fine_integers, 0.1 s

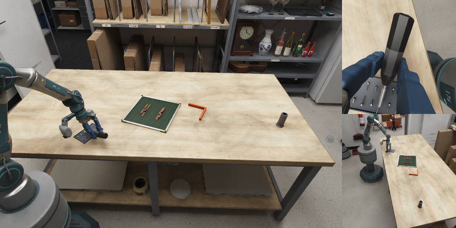R 376 -258 51, -17 -33 -93, -86 52 -2, 33. Base. Camera -473 -708 926, 77 2 -63, 3 -100 1
37624,-25816,5126,13743,-24476,2959,3272,0,0,0

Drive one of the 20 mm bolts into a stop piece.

37782,-25618,5095,13693,-24400,3024,64,-4,-6,-3
